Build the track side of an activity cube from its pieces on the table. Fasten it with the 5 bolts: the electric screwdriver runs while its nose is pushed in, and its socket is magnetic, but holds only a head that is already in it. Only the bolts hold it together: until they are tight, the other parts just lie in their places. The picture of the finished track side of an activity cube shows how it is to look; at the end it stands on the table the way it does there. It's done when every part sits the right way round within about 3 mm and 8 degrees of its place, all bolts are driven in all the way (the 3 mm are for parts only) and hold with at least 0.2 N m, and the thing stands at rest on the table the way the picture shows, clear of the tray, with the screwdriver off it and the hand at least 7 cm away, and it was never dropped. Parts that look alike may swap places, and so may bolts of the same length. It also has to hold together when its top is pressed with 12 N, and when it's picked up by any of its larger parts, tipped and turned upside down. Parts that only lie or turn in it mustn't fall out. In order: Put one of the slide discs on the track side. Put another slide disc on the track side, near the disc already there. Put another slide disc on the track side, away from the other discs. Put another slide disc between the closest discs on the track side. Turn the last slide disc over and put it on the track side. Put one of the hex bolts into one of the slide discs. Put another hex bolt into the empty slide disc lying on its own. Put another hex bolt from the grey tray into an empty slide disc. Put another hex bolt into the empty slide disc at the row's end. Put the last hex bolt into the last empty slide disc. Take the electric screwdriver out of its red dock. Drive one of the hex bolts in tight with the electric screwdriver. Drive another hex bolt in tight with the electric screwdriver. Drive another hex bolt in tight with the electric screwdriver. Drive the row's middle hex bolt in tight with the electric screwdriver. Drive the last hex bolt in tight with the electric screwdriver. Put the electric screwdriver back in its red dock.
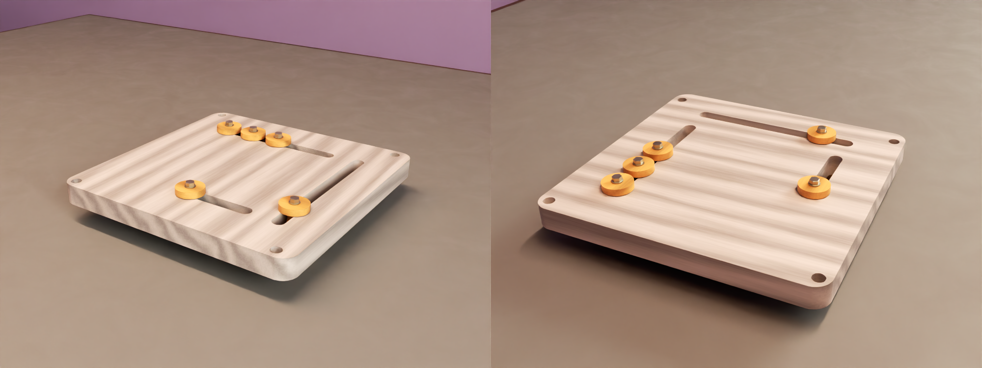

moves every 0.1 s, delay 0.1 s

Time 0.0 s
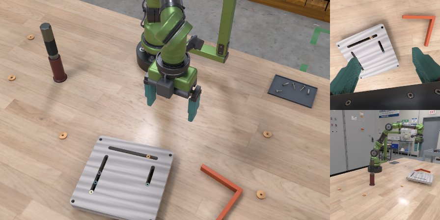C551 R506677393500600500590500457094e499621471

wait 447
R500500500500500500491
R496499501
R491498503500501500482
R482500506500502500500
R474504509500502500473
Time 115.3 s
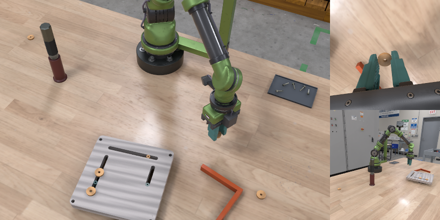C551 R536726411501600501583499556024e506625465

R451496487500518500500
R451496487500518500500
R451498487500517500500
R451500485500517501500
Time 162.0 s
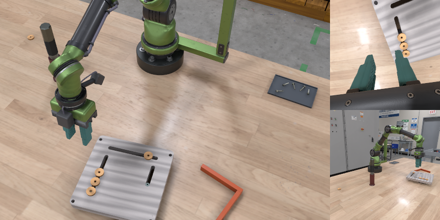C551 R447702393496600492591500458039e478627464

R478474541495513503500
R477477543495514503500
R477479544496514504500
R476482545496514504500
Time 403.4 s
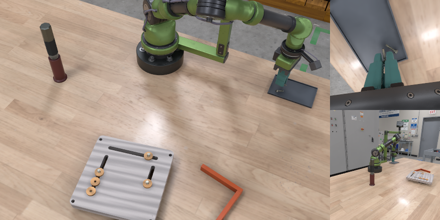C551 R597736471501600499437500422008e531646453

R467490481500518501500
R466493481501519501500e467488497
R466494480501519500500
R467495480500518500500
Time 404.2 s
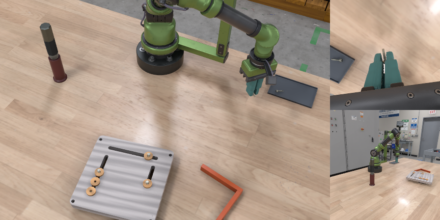C551 R569730454500600500406500467008e503634453

R467500480500518501500
R467500480500518501500e475495507
R467500480500519500500
R467501481500519500500
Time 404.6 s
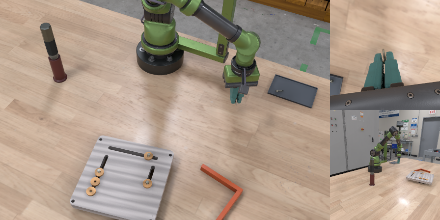C551 R555730445500600500400500494008e492631457

R467502482500518501500
R468502481500518500500
R468503480500519500500
R467504480500519501500
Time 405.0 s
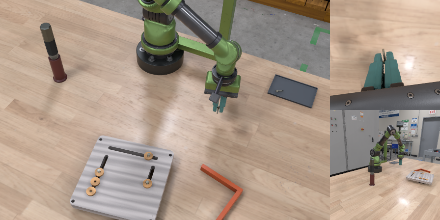C551 R541731437500600500402500522008e483629461

R467504481499518501500
R466504481499518500500
R466505480500518500500
R467507480500518500500
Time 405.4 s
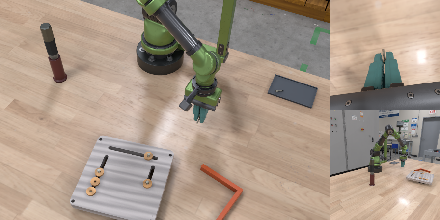C551 R526732428500600500412500548008e476628464

R468510481500518500500e485507498
R470513483500517500500
R475516486500514500500
R482516490500510501500
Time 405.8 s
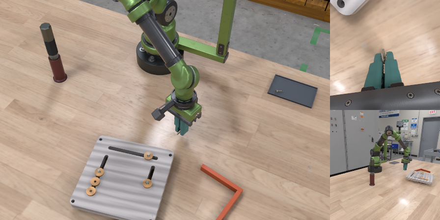C551 R513737420500600500427500569008e470631463

R489513494499506501500
R495510497499503500500
R498506499
hold
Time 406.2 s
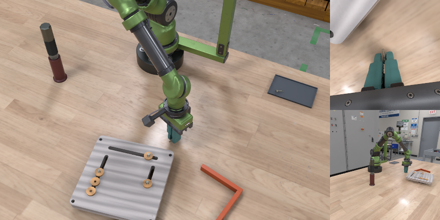C551 R509743418500600500433500574008e469634461

R500500500
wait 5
R500500500500500500514
R500500500500500500512
hold
hold
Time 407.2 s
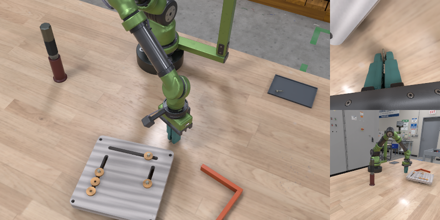C551 R509743418500600500433500574012e468634461

hold
R500500500499500502500
R500499500497500504500
R499498500494500507500
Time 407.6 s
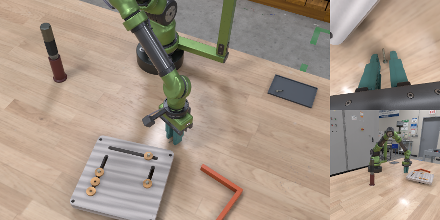C551 R509743418498600498433500574020e469634461

R498497499491500510505
R499496499488500513500
R498495499487500514500
R498496499487500514500
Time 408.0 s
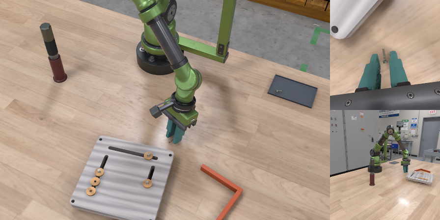C551 R508741418482597484433500574020e479629462

R498497499488500514500
R499497500488500515497
R499497500487500515500
R500498499487500514500e524508488
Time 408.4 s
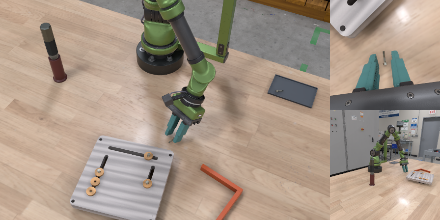C551 R508740418463587466433500574025e491626463

R500498499487500514500
R500498499487500514500
R501498500487500515500
R500499501488501514500
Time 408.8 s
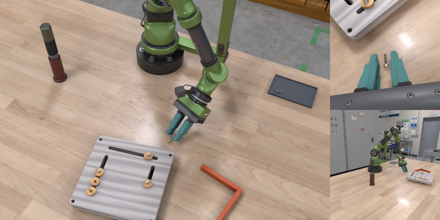C551 R507739417446569451433500574022e502630458

R500499501488500513500
R500500500490500511500
R501500500493500508500
R501499500497500504500
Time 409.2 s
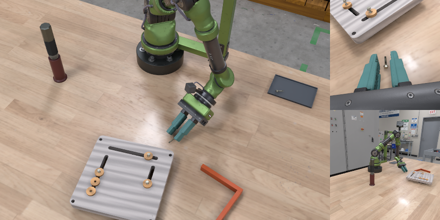C551 R508739417436550442433500574022e516637453

hold
R500500500
R500501500500500500500
hold
hold
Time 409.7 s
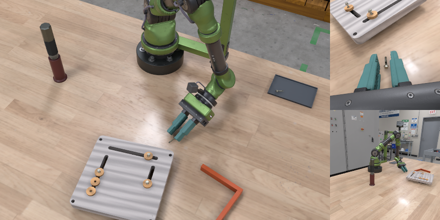C551 R508739417435547441433500574022e518639453

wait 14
R500500500500500500493
hold
R500502500500501500500
R500503500500502500500
R500503500
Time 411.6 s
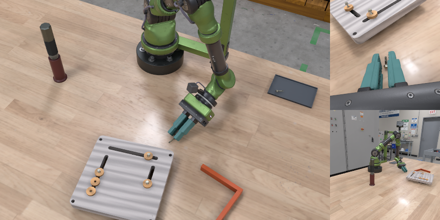C551 R508739417434547441433500574015e519639452

R500502500500501500500
R500502499500501500500
hold
hold
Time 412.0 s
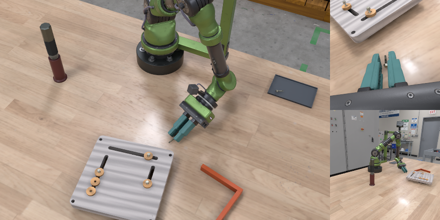C551 R508740417433547442435500576015e519640452

R500500500500500500485
hold
hold
hold
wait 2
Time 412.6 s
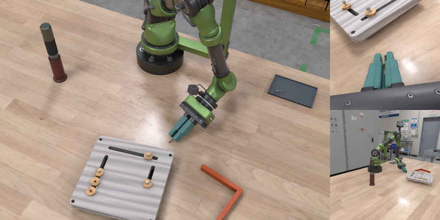C551 R508740417433547442435500576008e519640451

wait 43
R500499500
R500496500
R498492498501501499500
R495486495503503497500
R491482491504504494500
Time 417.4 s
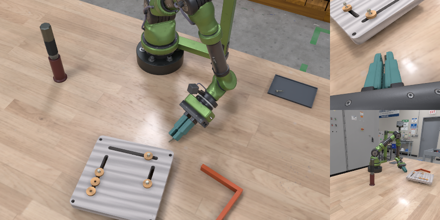C551 R508738417433548443435500576008e518639453

R486480487506506491500
R481479484508507489500
R479481481509508487500
R479485480508509486500
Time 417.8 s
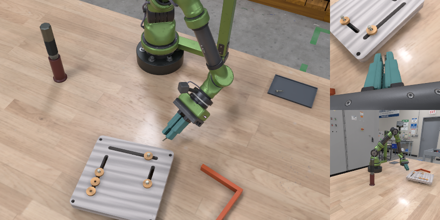C551 R502730412435560454442500582008e505629460

R478487480508510486500e470492510
R478488479508509486500
R478490479507509485500
R478492479507509485500
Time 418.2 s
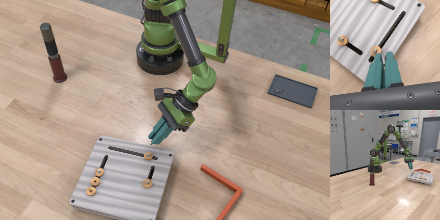C551 R493724403445578471454500589008e493625465

R477493480506509485500
R477493481506509484500
R477493481505509484500
R477494481505509484500
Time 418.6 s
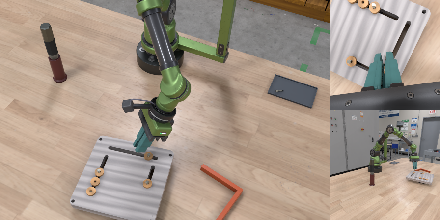C551 R483721394461591486467501594008e482627464

R477494482504509484500
R477495482503509484500
R476497481503509484500
R476498481503509484500
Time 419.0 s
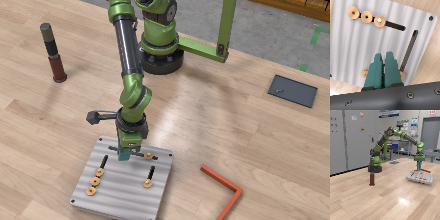C551 R473718386483599496480501598008e472633460

R476499481502509484500
R477500482501509484500
R477502482500509483500
R477505482500509484500
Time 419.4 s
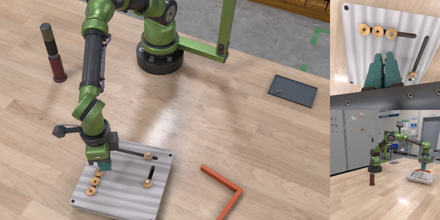C551 R463717377508600501494500600008e463645453

R479511483500509485500
R482516486499508487500
R486517490499506490500
R490515493499504494500
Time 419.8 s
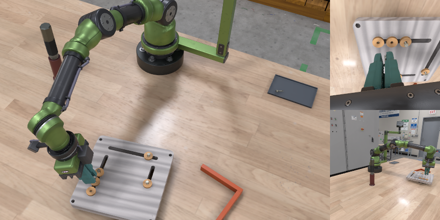C551 R454722371530595498506500600008e458661446

R495511496
R497507498
R499503499500500500500
hold
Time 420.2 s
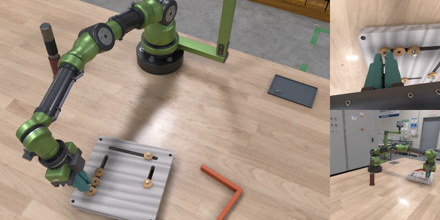C551 R451727369535594497510500600008e457669444

hold
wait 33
R500501500
R500502501500500499500
R500502501
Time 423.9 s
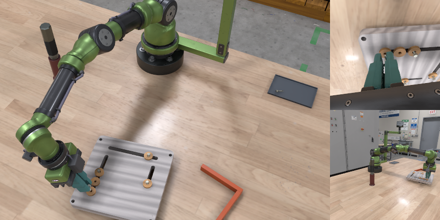C551 R451727369535593497510500600008e457669444

R499502500
R500503500
R501503500
R501502500
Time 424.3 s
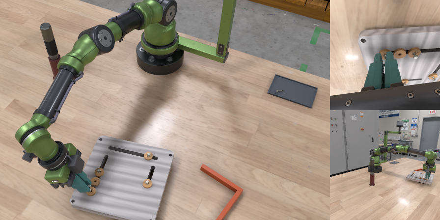C551 R451728369536593497510500600008e456669444

hold
R500501500
R500502500
hold
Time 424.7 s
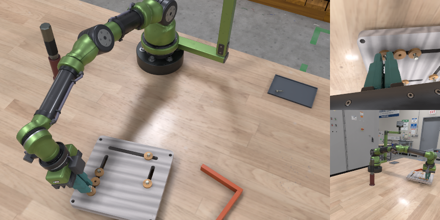C551 R452729369536593497510500600008e456669444

R500502500
R500502500
R500502500
R500503500
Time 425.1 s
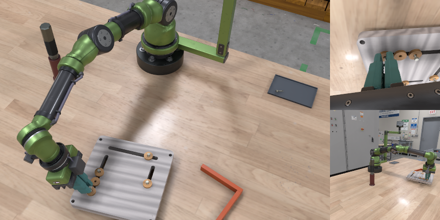C551 R452729369536593497510500599008e456670444

R500500500
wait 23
R499501499
hold
R500502499
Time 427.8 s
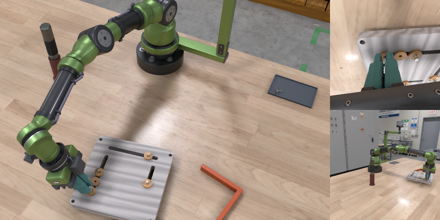C551 R452730369536593497510500600008e456670444

hold
hold
R501501500
R500502501
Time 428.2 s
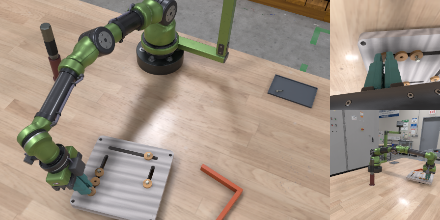C551 R452730368536593497510500600008e457671443

hold
R499501500
R499501499
R500502499
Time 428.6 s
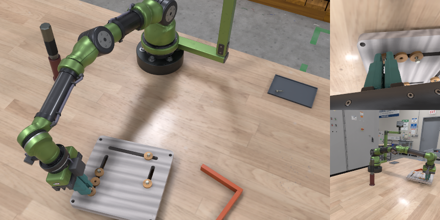C551 R451731368536593497510500600008e456671444

hold
R501501500
hold
hold
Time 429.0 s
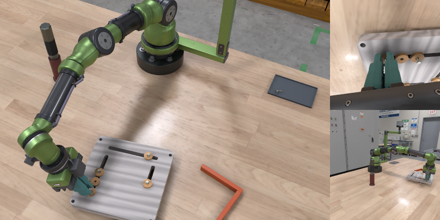C551 R452731368536593497510500600008e456671443

hold
Re505496498
hold
hold
hold
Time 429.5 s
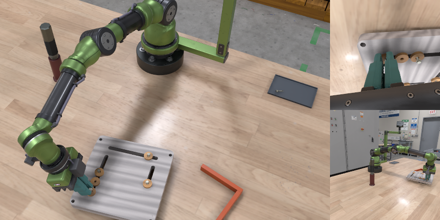C551 R452731368536593497510500600008e458670443

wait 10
R500501500
R500502500
R500503501
hold
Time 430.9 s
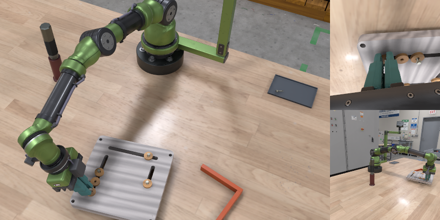C551 R452732368536593497510500600008e458670443

R500502500
R500501500
hold
hold
hold
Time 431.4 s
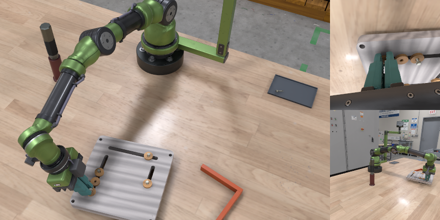C551 R452732369536593497510500600008e457670443

R500501499
hold
hold
R500501500
hold
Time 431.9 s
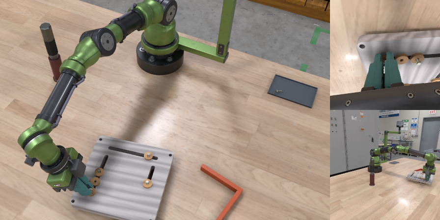C551 R452732368536593497510499600008e458670443

hold
hold
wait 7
Re505497498
hold
